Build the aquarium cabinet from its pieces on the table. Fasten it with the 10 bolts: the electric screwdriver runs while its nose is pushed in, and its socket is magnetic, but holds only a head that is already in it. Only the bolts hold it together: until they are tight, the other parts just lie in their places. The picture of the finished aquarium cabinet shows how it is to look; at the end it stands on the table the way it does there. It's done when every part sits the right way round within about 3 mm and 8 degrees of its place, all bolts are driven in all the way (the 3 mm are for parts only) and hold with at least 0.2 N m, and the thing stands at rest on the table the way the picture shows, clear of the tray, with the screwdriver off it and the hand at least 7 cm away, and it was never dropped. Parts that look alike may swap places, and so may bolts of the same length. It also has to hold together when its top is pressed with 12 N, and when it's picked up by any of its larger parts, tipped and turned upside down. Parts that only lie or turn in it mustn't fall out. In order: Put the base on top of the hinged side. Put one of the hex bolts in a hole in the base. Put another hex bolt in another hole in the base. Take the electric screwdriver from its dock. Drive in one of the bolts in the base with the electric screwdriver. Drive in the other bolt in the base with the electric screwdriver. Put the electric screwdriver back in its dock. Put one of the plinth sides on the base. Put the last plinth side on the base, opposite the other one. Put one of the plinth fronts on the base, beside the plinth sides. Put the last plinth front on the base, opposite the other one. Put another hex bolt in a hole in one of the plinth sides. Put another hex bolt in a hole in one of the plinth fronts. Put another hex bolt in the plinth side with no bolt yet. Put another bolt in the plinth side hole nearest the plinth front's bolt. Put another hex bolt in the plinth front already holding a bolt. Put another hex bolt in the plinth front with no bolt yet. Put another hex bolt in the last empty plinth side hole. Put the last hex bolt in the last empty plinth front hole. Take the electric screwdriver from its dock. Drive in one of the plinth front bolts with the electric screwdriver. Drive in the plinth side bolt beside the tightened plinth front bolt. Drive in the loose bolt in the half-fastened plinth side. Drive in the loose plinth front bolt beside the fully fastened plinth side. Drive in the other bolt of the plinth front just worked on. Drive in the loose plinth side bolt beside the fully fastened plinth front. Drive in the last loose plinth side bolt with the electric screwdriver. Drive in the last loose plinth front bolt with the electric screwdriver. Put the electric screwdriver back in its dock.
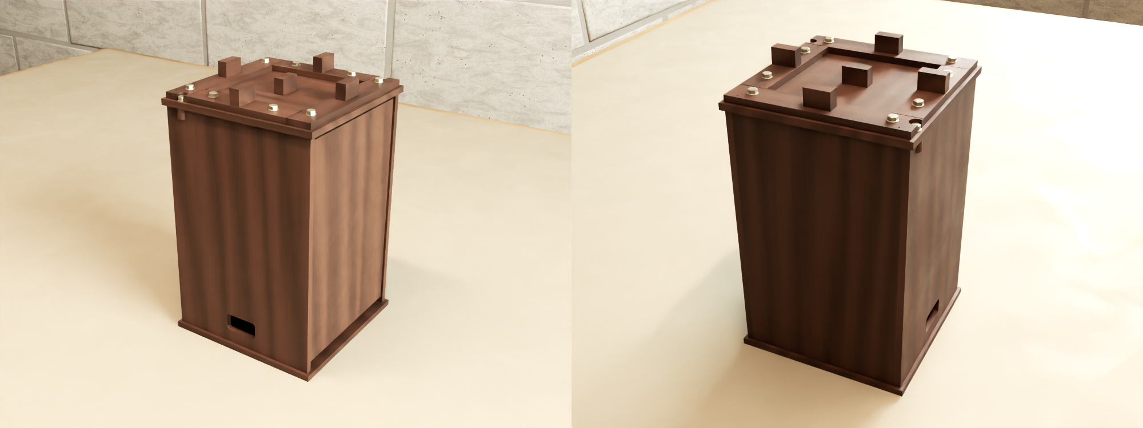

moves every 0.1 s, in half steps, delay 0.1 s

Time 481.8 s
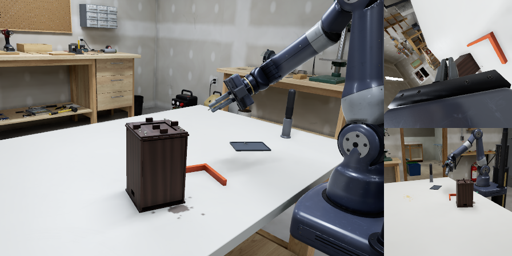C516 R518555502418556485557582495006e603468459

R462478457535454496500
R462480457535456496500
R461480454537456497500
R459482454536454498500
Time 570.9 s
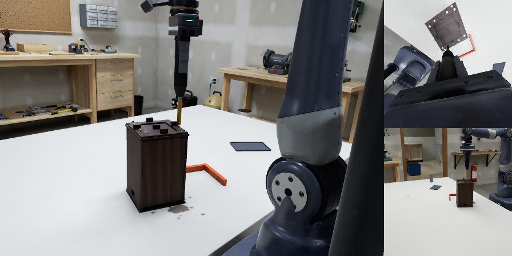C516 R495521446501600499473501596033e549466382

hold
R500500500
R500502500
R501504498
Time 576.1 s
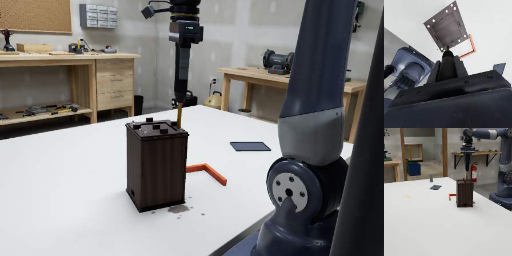C516 R495524446500600501473499596033e550466382

hold
R499524502
R499512502498496499500
R499494502498492499500
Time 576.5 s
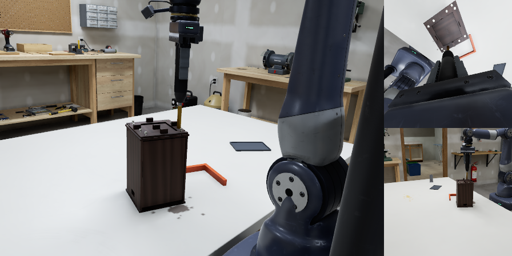C516 R495524446500600500473500596033e550466382

R502464501498492499500
R502444501
R502450501
R500474496
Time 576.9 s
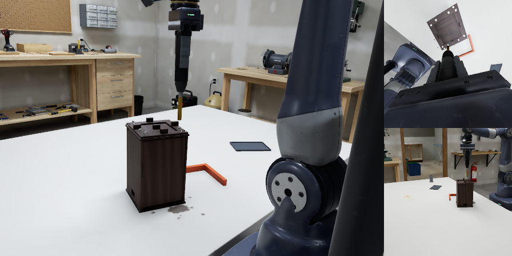C516 R495516446500600500469500595033e549466382

R498486479500504500500
R498490464500508500500
R499502469498506499500
R499510482498504499500
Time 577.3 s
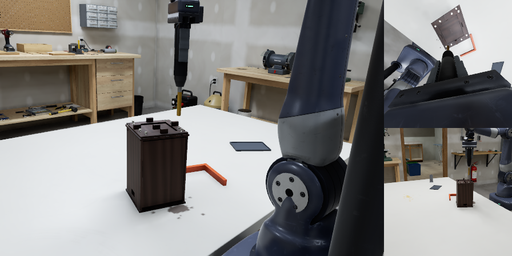C516 R495514441501600500472501596033e551466380

R501508494
R501502498
hold
hold
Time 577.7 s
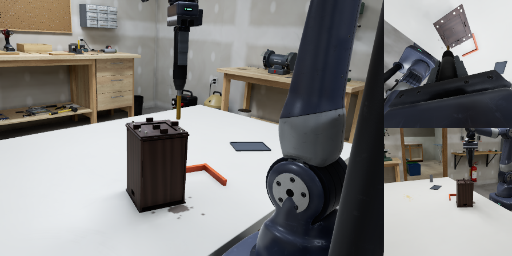C516 R494516440501600499474501596033e552466379

hold
hold
hold
hold
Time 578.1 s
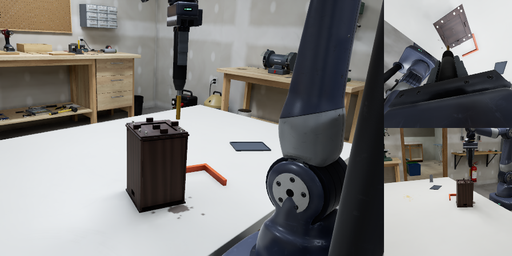C516 R494516440501600499474501596033e551466380

hold
hold
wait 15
R504504500
R509510500502500501500
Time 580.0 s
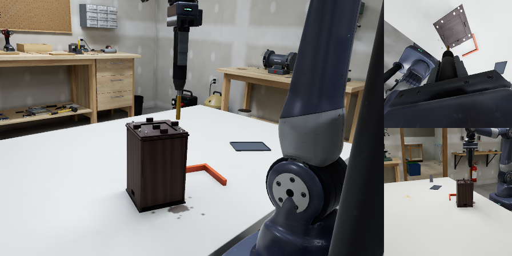C516 R494516440501600499474501596033e551466380

R512514499
R512514499502500501500
R511514500
R509512500
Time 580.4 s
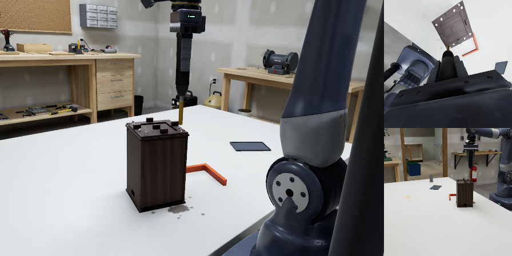C516 R496519440500600500474500596033e553465378

R504508500
R500504500
R500502500
hold
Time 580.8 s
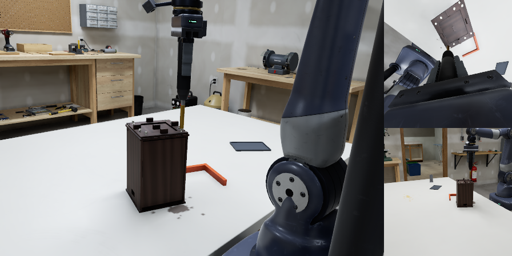C516 R497521440500600500474500596033e554465377

R501500498
hold
R500500500
R498498499
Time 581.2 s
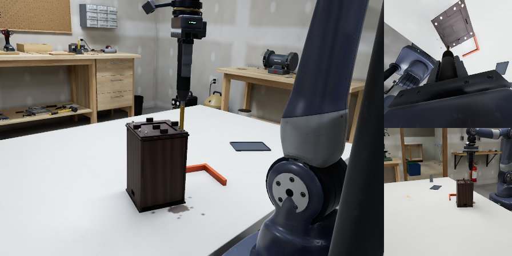C516 R497522439500600500474500596033e554465377

R500498500
hold
R502500501
hold
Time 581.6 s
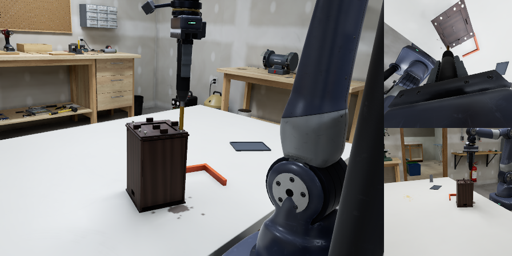C516 R497522440500600500474500596033e554465377

R502502501
R502504501
R500508500
R500508500
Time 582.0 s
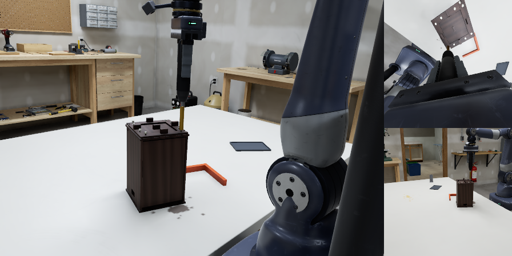C516 R497522440500600500474500596033e554465377

R500508500
R502510501
hold
R500510500
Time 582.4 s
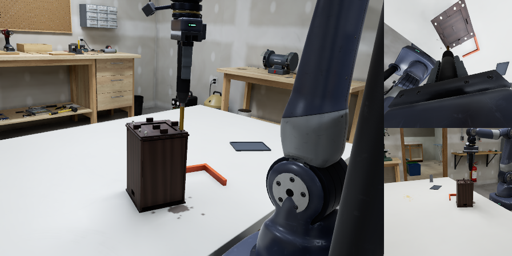C516 R497523440500600500474500596033e554465377

R500510500500500500500
hold
hold
hold
